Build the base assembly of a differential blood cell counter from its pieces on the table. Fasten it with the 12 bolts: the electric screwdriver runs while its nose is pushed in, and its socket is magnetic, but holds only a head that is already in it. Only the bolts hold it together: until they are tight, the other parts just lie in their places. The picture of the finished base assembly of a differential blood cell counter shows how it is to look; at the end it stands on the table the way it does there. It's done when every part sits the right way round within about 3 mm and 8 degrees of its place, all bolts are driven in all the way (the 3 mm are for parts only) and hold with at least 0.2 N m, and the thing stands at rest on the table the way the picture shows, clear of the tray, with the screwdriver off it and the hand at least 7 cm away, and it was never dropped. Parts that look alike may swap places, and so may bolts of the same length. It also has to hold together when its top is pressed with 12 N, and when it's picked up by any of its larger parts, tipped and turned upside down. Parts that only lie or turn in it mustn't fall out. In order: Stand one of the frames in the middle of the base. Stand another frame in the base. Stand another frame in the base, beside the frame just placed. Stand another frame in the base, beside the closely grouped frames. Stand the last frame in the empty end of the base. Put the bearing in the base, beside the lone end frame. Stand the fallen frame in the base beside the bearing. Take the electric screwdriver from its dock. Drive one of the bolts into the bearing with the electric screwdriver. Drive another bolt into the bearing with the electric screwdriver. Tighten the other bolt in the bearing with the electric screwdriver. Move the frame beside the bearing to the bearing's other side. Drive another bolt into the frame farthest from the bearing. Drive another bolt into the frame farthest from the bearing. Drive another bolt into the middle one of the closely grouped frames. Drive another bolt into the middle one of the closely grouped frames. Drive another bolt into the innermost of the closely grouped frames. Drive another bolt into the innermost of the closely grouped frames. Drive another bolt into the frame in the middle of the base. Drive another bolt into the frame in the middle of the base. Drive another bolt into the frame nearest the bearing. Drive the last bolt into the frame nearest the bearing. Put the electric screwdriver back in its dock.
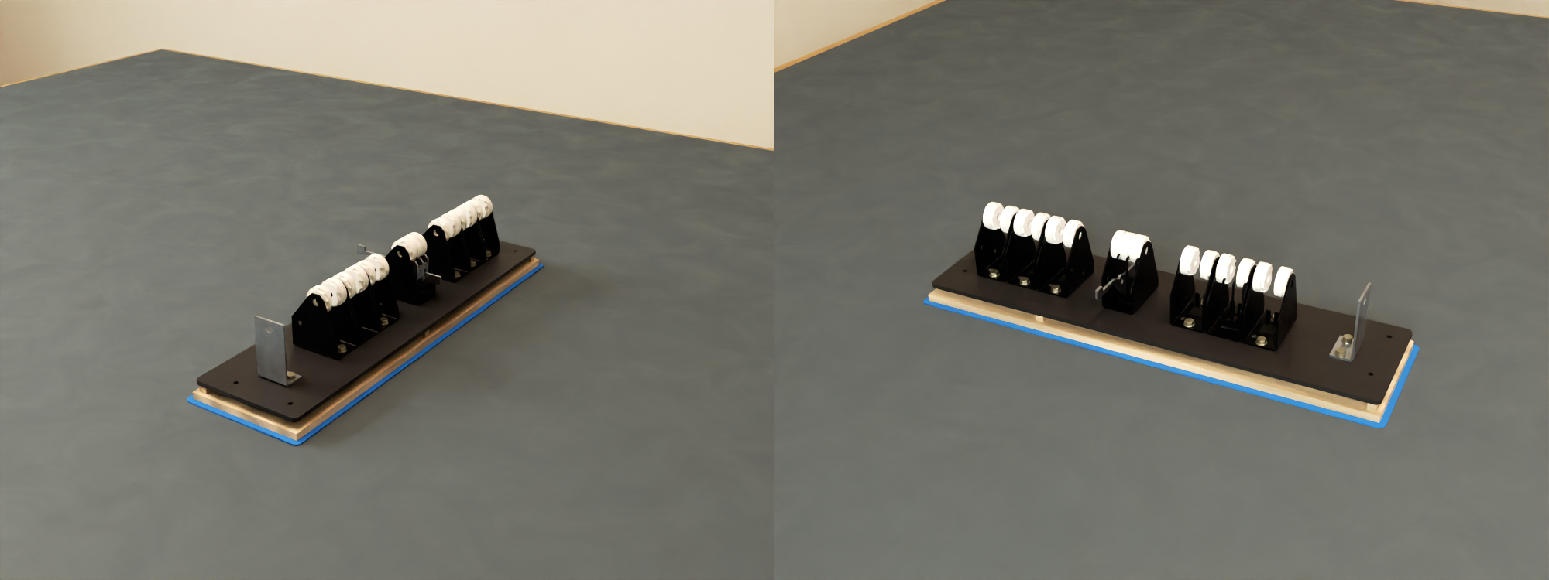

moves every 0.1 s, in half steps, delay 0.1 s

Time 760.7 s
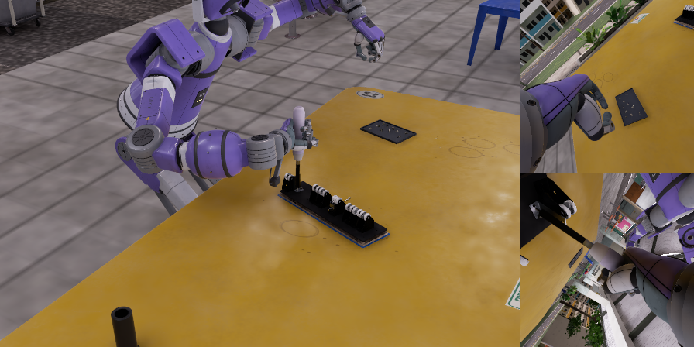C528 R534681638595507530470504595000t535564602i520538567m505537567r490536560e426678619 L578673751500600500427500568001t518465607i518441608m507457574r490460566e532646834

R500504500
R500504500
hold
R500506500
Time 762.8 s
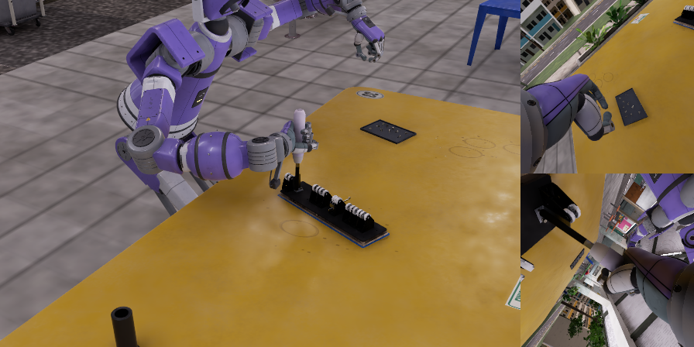C528 R534682639595509530470504595000t535564602i520538567m505537567r490536560e427678619 L578673751500600500427500568001t518465607i518441608m507457574r490460566e532646834

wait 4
Ri501509490
hold
R502502499
R501498498
hold
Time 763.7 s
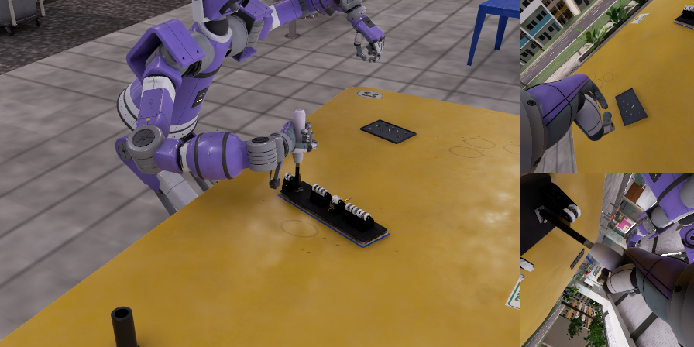C528 R534682638595509530470504595000t535564602i520538567m505537567r490536560e427678619 L578673751500600500427500568001t518465607i518441608m507457574r490460566e532646834

hold
Ri502509491
Rr500509493
hold
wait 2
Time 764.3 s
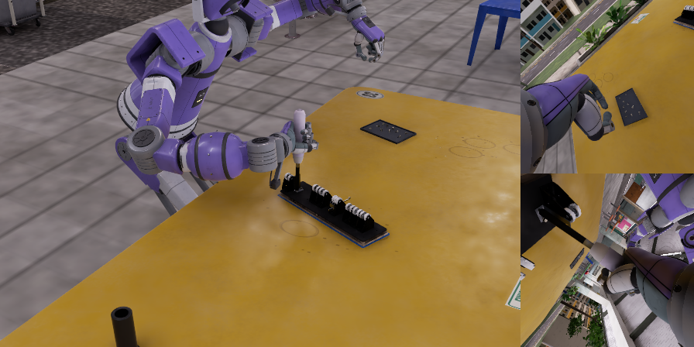C528 R534682638595508530469504595000t535564602i520538567m506537567r491536560e427679619 L578673751500600500427500568001t518465607i518441608m507457574r490460566e532646834

hold
Ri501509490
hold
R500502500
R502504501
R502506501i500509490
R504506501r499508493
R504504501
R503504503
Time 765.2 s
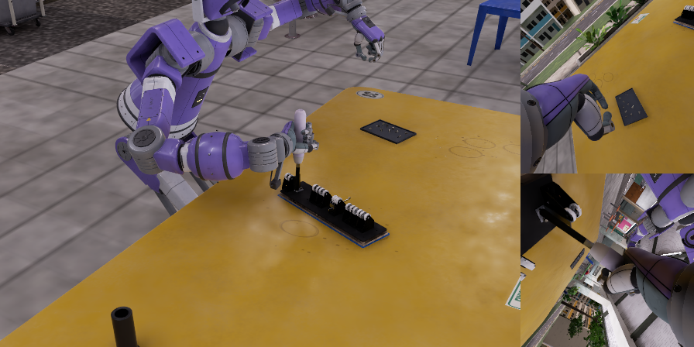C528 R534682638595509530470504595000t535564602i520538567m505537567r491536560e427679619 L578673751500600500427500568001t518465607i518441608m507457574r490460566e532646834

R499504504
R496504501
R496502499
R497504497
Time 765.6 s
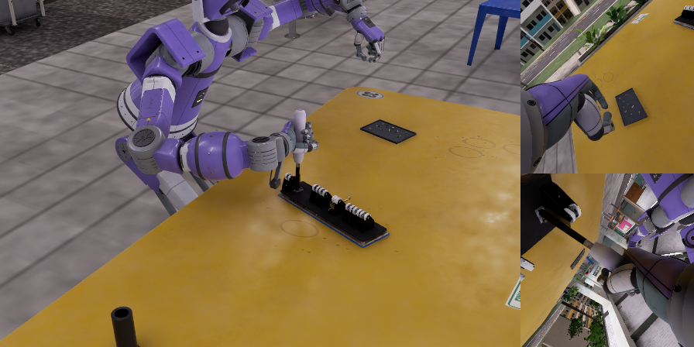C528 R534682638595509530469504595000t535564602i520538567m505537567r490536560e427678619 L578673751500600500427500568001t518465607i518441608m507457574r490460566e532646834

R499504496i501509491m500510493
R501504496
R503504495
R505504496
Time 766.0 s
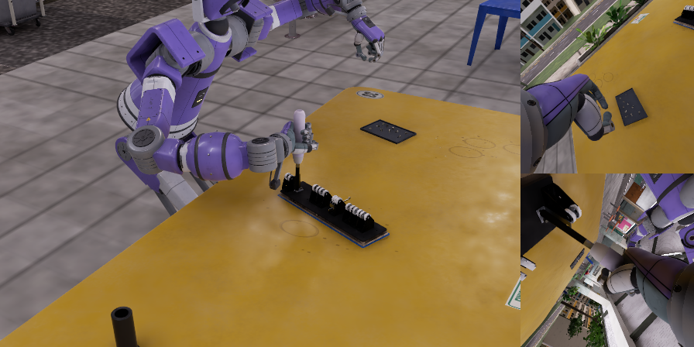C528 R534682638595508530470504595000t535564602i520538567m506537567r490536560e427679619 L578673752500600500427500568001t518465607i518441608m507457574r490460566e532646834

R506504500
R507504504
R504504505
R502504506i502509490r499508493
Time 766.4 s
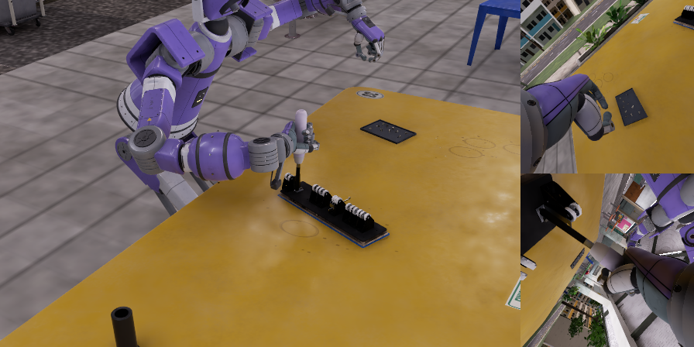C528 R534683638595509530470504595000t535564602i520538567m506537567r490536560e428679619 L578673751500600500427500568001t518465607i518441608m507457574r490460566e532646834

R498502507m500509492
R495502504
R494502500
R495504497
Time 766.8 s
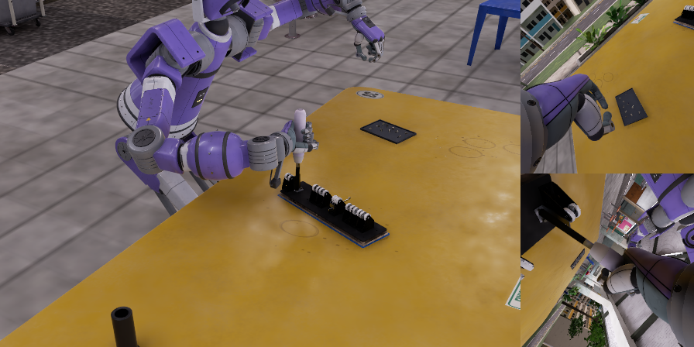C528 R534682639595509530469505595000t535564602i520538567m506537567r490536560e427678619 L578673751500600500427500568001t518465607i518441608m507457574r490460566e532646834

R497506497
R501510498
R506512500i501509490
R506514500
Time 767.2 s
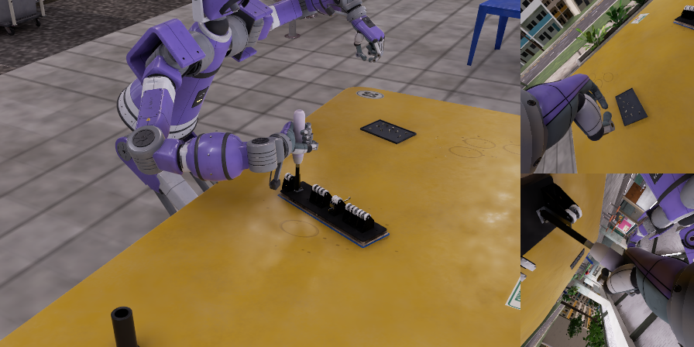C528 R534683638595508530469504595000t535564602i520538567m506537567r490535560e427679619 L578672752500600500427500568001t518465607i518441608m507457574r490460566e532646834

R504514501
R502514501
R502514501
hold
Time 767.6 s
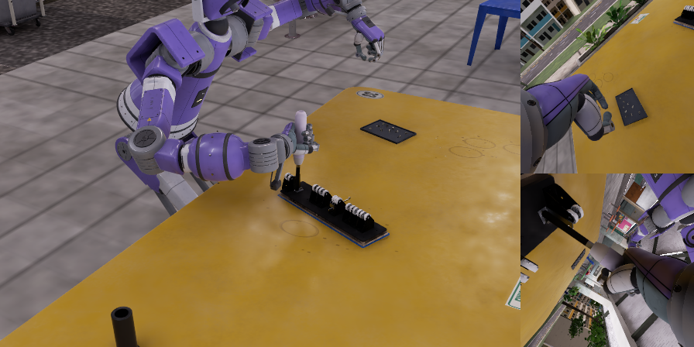C528 R534684638595510530470504595000t535564602i520538567m506537567r490535560e427679619 L578672752500600500427500568001t518465607i518441608m507457574r490460566e532646834

R502516499i501509491
hold
hold
hold
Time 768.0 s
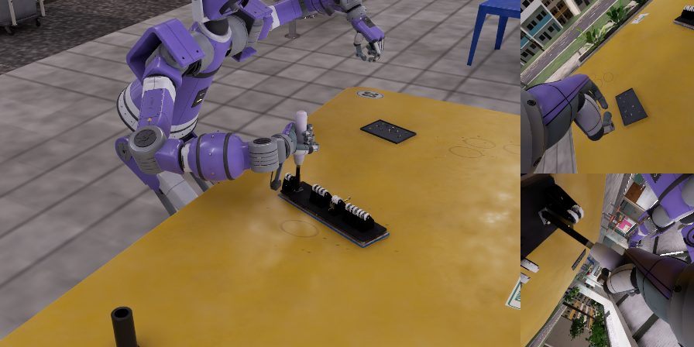C528 R534684638595510530470504595000t535564602i520538567m505537567r490535560e428679619 L578672752500600500427500568001t518465607i518441608m507457574r490460566e532646834

Rr499509493
hold
hold
hold
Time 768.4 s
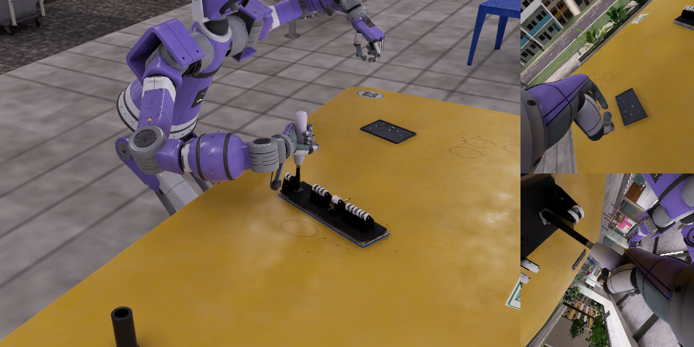C528 R534684638595510530470504595000t535564602i520538567m505537567r490536560e428679619 L578672752500600500427500568001t518465607i518441608m507457574r490460566e532646834

hold
hold
hold
hold
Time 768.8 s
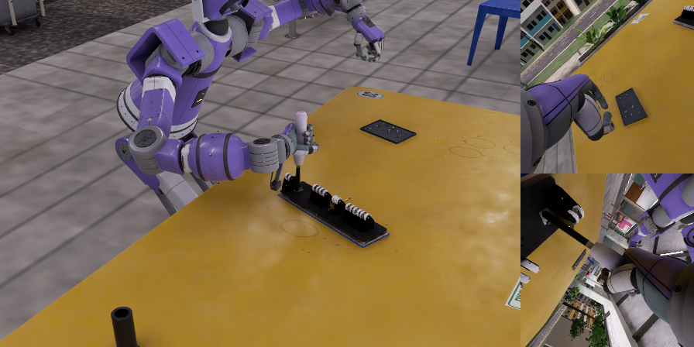C528 R534684638595510530470504595000t535564602i520538567m505537567r490536560e428679619 L578672752500600500427500568001t518465607i518441608m507457574r490460566e532646834

Ri500509491
hold
Rr500509493
hold
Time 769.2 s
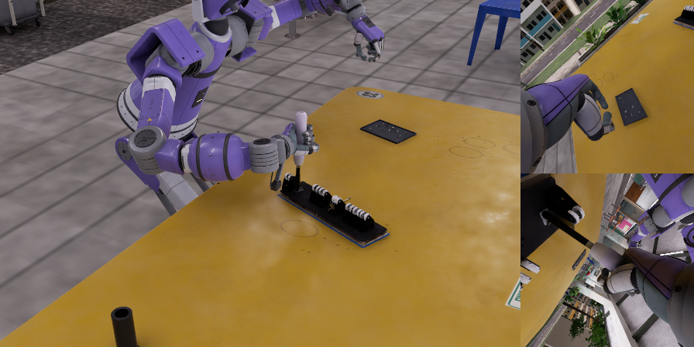C528 R534684638595510530470504595000t535564602i519538567m505537567r490536560e428679619 L578672752500600500427500568001t518465607i518441608m507457574r490460566e532646834

hold
Ri501509490
hold
hold
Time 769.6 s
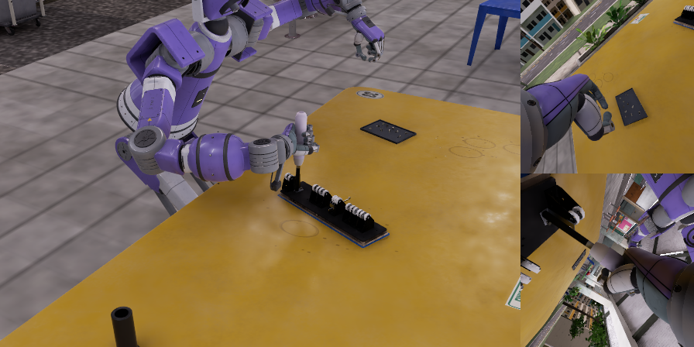C528 R534684638595510530470504595000t535564602i520538567m505537567r491536560e428679619 L578672752500600500427500568001t518465607i518441608m507457574r490460566e532646834

hold
Ri502509490
hold
hold
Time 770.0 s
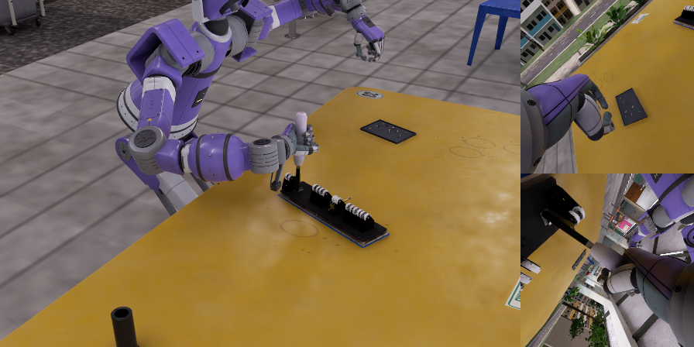C528 R534684638595510530470504595000t535564602i520538567m506537567r491536560e428679619 L578672752500600500427500568001t518465607i518441608m507457574r490460566e532646834

hold
hold
hold
hold
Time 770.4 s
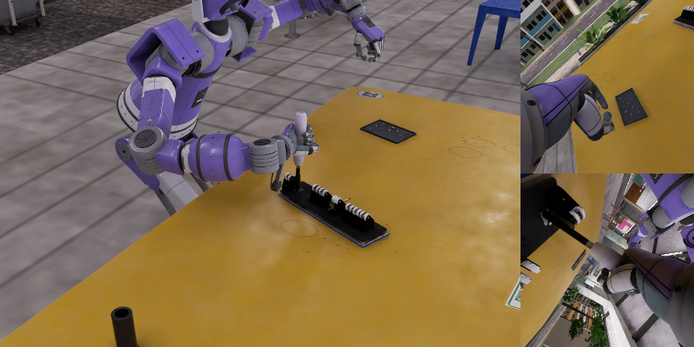C528 R534684638595510530469504595000t535564602i520538567m506537567r491536560e428679619 L578672752500600500427500568001t518465607i518441608m507457574r490460566e532646834

hold
hold
Rr499509493
hold
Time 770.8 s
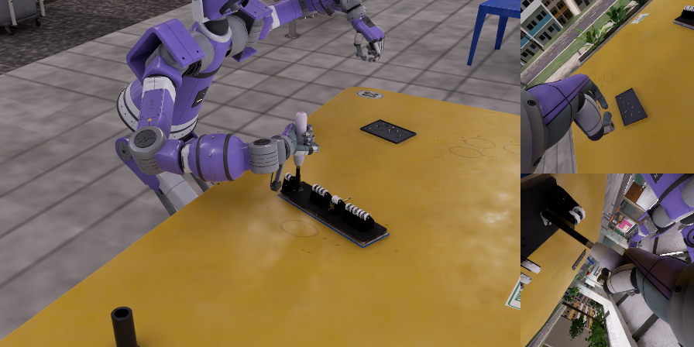C528 R534684638595510530470504595000t535564602i520538567m506537567r491536560e428679619 L578672752500600500427500568001t518465607i518441608m507457574r490460566e532646834

Ri501509490
hold
R500508500
R500500500
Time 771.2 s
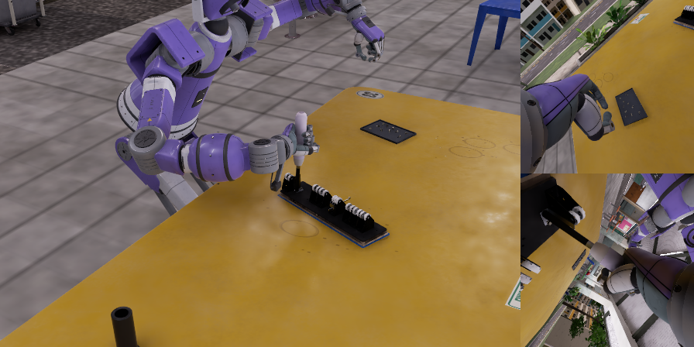C528 R534684638595510530470504595000t535564602i520538567m506537567r490536560e427679619 L578672752500600500427500568001t518465607i518441608m507457574r490460566e532646834

R502488501
R505478503
R508472506i500509490
R509480510
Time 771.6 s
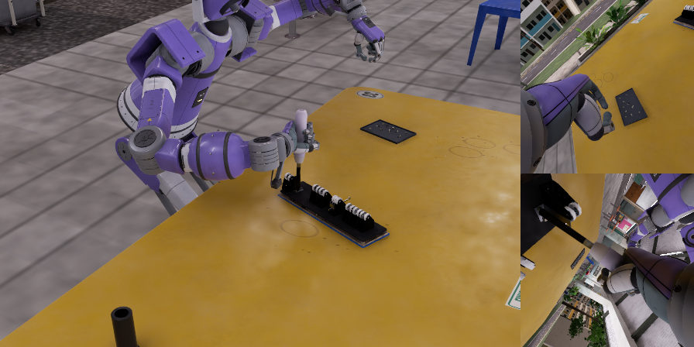C528 R536680639595508530469504595000t535564602i520538567m506537567r490536560e428678619 L578673751500600500427500568001t518465607i518441608m507457574r490460566e532647834

R509500510
R506508507
hold
hold
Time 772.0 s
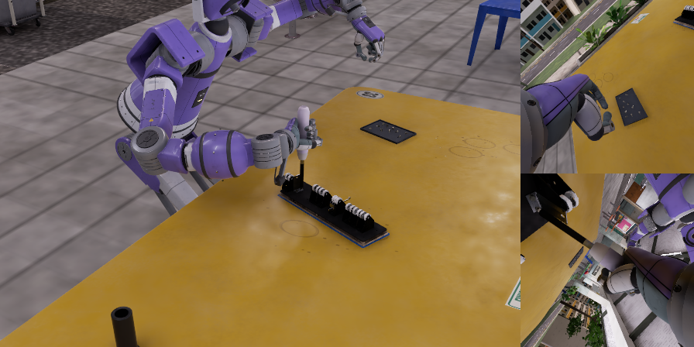C528 R537681640595507530470504595000t535564602i520538567m506537567r490536560e429679619 L578673751500600500427500568001t518465607i518441608m507457574r490460566e532646834

Ri501509490
R500500500
hold
Rr498508493
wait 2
R500504500
R500508500
R501510502r500509493
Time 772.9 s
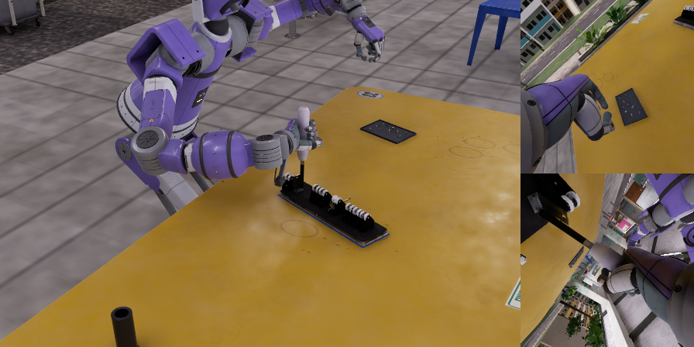C528 R537682640595507530470504595000t535564602i520538567m506537567r490536560e429680619 L578673751500600500427500568001t518465607i518441608m507457574r490460566e532646834

hold
R502506501i502509490
R504506501
R503506503
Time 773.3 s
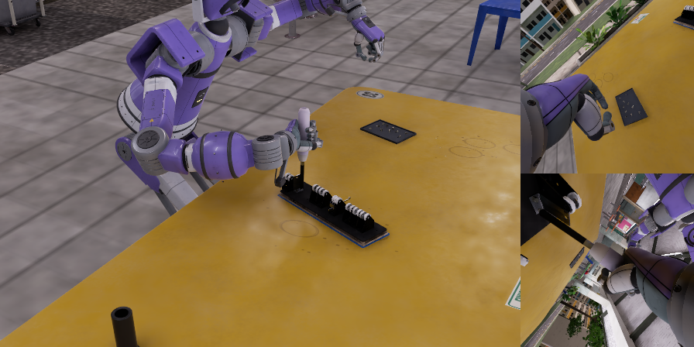C528 R537682640595508530469504595000t535564602i520538567m506537567r490536560e430680619 L578673751500600500427500568001t518465607i518441608m507457574r490460566e532646834

R499504504
R495504504m499510492
R494506500
R495506497
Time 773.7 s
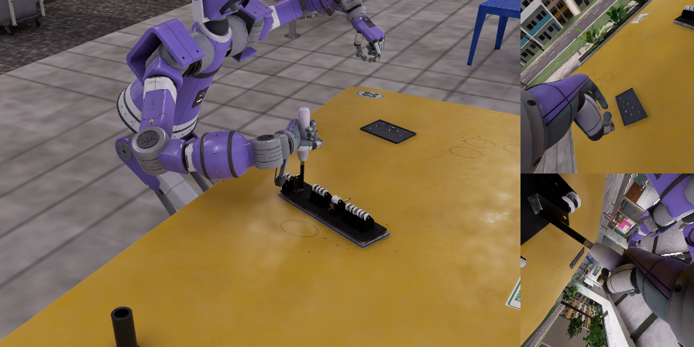C528 R537682641595508530470504595000t535564602i520538567m505537567r490536560e429680619 L578673752500600500427500568001t518465607i518441608m507457574r490460566e532646834

R498506494i501509490
R500504494
R502504493
R505504496m500510492
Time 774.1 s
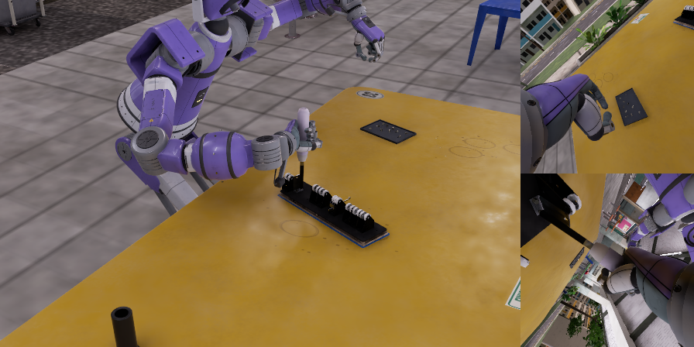C528 R537682640595508530470504595000t535564602i520538567m505537567r490536560e429680619 L578673752500600500427500568001t518465607i518441608m507457574r490460566e532646834

R506504500
R505504503
R502504506
R500504506i500509491m500510492
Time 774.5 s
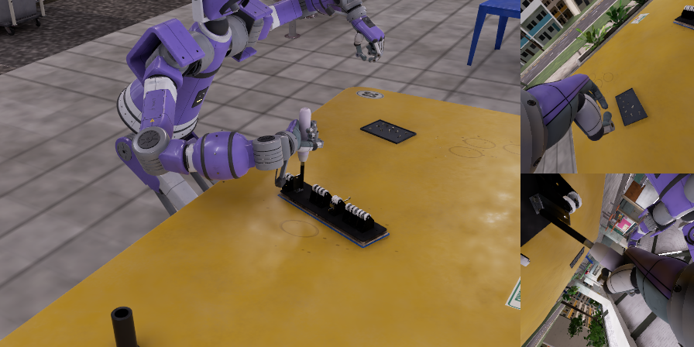C528 R537682641595509530470504595000t535564602i520538567m505537567r490536560e430680619 L578673751500600500427500568001t518465607i518441608m507457574r490460566e532646834

R498504507
R495504504
R494504500r499508494
R493504498
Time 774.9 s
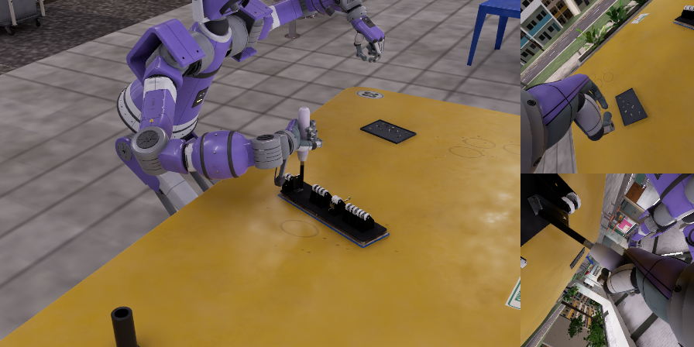C528 R536682641595508530469505595000t535564602i520538567m505537567r490536560e429679619 L578673751500600500427500568001t518465607i518441608m507457574r490460566e532646834

R496506495
R501510498i501509490m501510492
R506512500r499508493
R504514501
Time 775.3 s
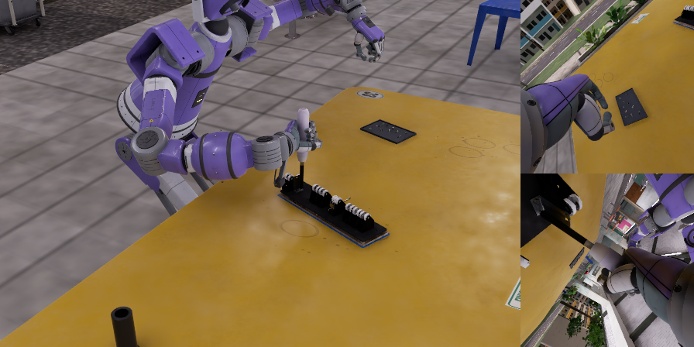C528 R537683641595508530469504595000t535564602i520538567m506537567r490536560e429680620 L578672752500600500427500568001t518465607i518441608m507457574r490460566e532646834

R502516501
R502516499i502509490
R500512500
R500512500
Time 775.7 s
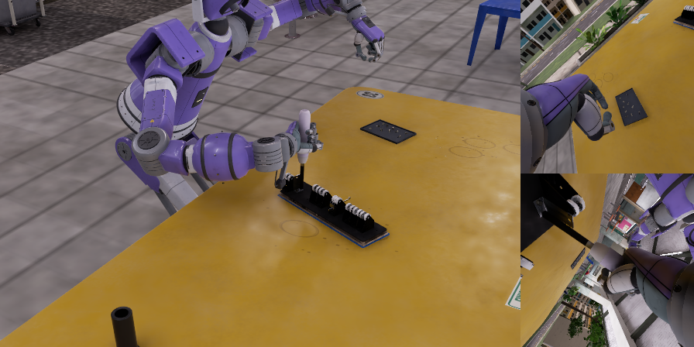C528 R537684641595509530470504595000t535564602i520538567m506537567r490536560e430680620 L578672752500600500427500568001t518465607i518441608m507457574r490460566e532646834

R500514500m500510492r500509493
hold
hold
hold
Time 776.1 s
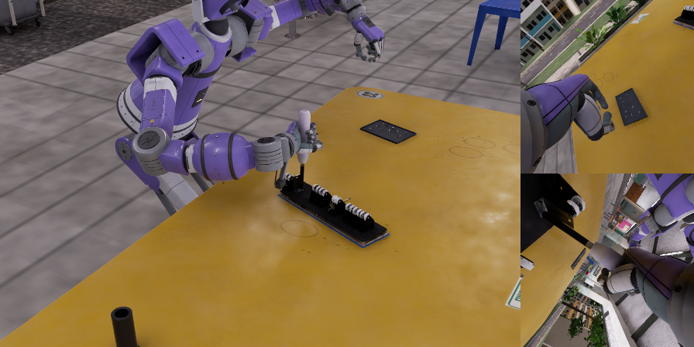C528 R537684641595509530469504595000t535564602i520538567m506537567r491536560e430680620 L578673752500600500427500568001t518465607i518441608m507457574r490460566e532646834

Rm499510492
hold
Ri501509490
hold
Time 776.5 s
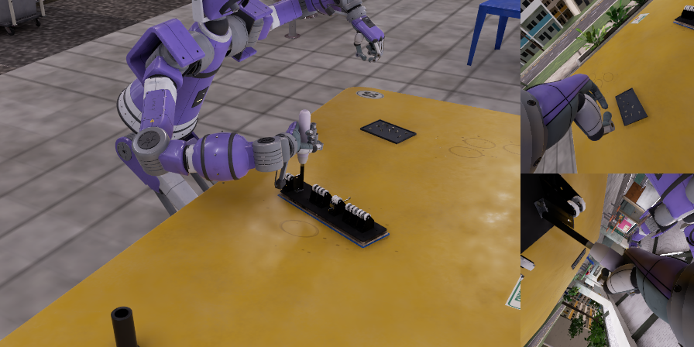C528 R537684641595509530469504595000t535564602i520538567m505537567r491536560e430680620 L578673752500600500427500568001t518465607i518441608m507457574r490460566e532646834

hold
hold
hold
Rm500510492
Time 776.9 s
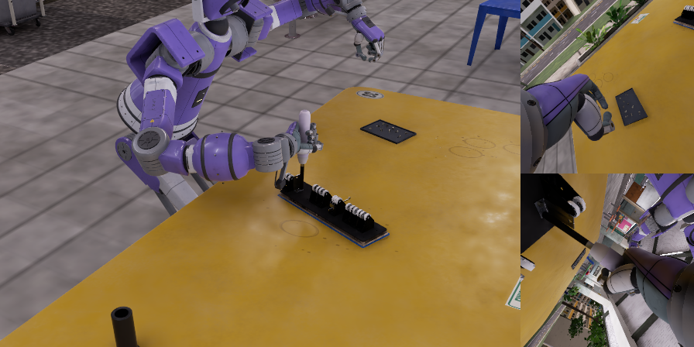C528 R537684641595509530470504595000t535564602i520538567m505537567r491536560e430680620 L578672752500600500427500568001t518465607i518441608m507457574r490460566e532646834

hold
hold
hold
hold
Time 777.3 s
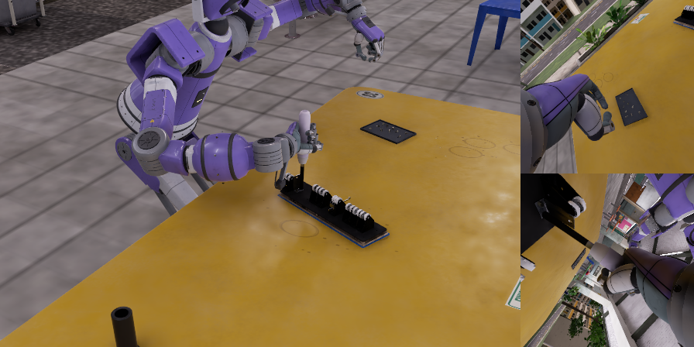C528 R537684641595509530469504595000t535564602i520538568m505538567r491536560e430680620 L578672752500600500427500568001t518465607i518441608m507457574r490460566e532646834

Ri500508490m501509492
Rr499508493
hold
hold
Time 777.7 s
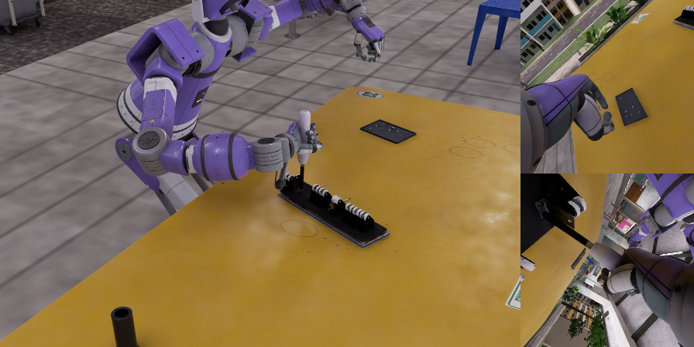C528 R537684641595509530469504595000t535564602i520538567m506537567r490536560e430680620 L578672752500600500427500568001t518465607i518441608m507457574r490460566e532646834

hold
hold
Ri501508490
hold
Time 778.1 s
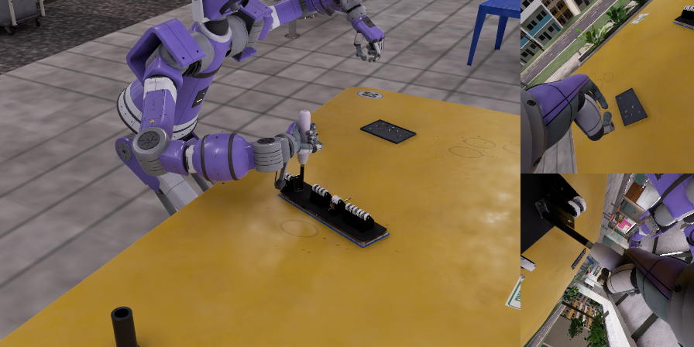C528 R537684641595509530470504595000t535564602i520538567m506537567r490536560e429680620 L578672752500600500427500568001t518465607i518441608m507457574r490460566e532646834

hold
Rm500509492
hold
hold
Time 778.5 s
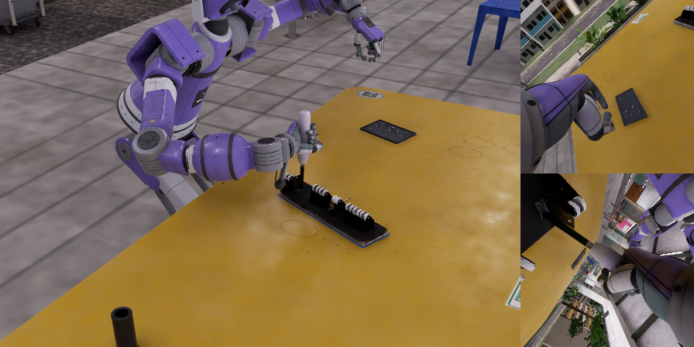C528 R537684641595509530470504595000t535564602i520538567m505537567r490536560e429680620 L578672752500600500427500568001t518465607i518441608m507457574r490460566e532646834

hold
hold
Ri502508490
Rm499510492
hold
hold
hold
hold
hold
Ri501509490m500510492
hold
hold
hold
Rm501510492
Ri501509490
hold
hold
hold
hold
hold
hold
Ri500509490
Rm499510492
hold
hold
hold
hold
Ri501509490
hold
Rm501510493
Ri502508490
hold
hold
hold
hold
hold
hold
hold
Rm500509492
Rr500509493
hold
hold
Ri500509490m499510492
hold
hold
hold
hold
hold
hold
Ri501509490m500510492
hold
Rm501510492r499508493
hold
Ri502509490
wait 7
Ri501509490
Rm499510492
hold
hold
hold
hold
hold
R500506500
R500492500m500510492
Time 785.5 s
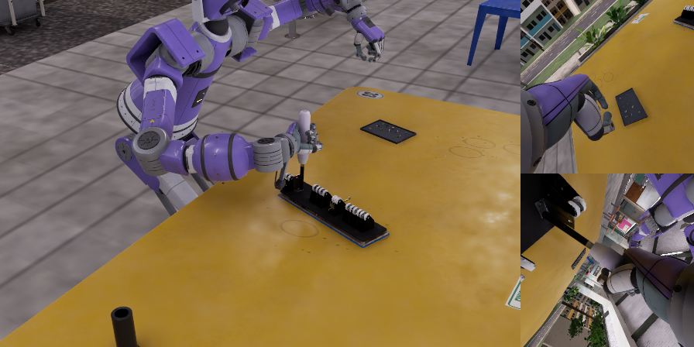C528 R537684641595509530470504595000t535564602i520538567m505537567r490536560e429680620 L578672752500600500427500568001t518465607i518441608m507457574r490460566e532646834

R502472499
R501444496499502498500i500509490
R499418490498504501500
R495416466488512510500
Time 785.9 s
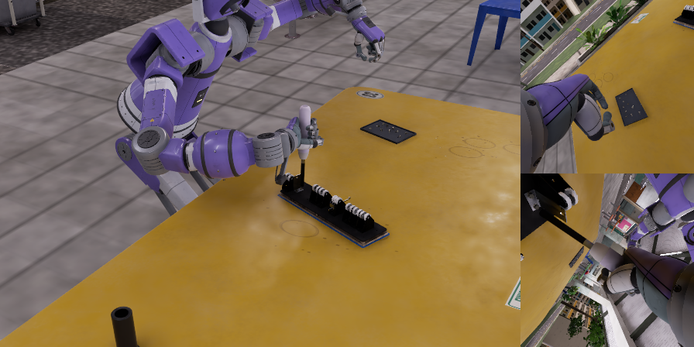C528 R537676640595509529470504595000t535564602i520538567m505537567r490536560e430676618 L578673751500600500427500568001t518465607i518441608m507457574r490460566e532647834

R489428439481524520500m501510493
R486446419475536523500i501509490
R484458411475546522500
R484466413480552516500
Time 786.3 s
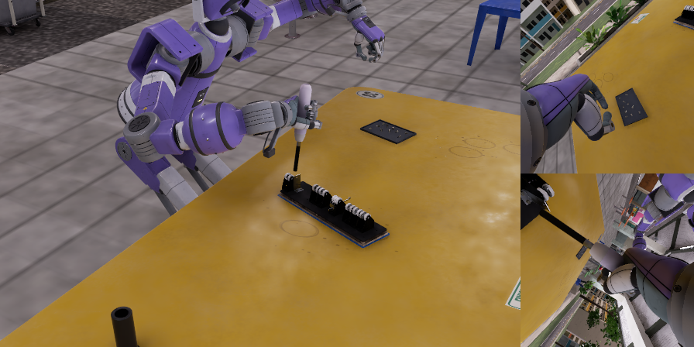C528 R535663624597525504492517598000t535564602i520538567m506537567r490536560e424664615 L578673751500600500427500568001t518465607i518441608m507457574r490460566e532646834

R486468411484560509500
R488472412489566499500
R488474412493568491500m499509492
R488474418498566486500r499509494
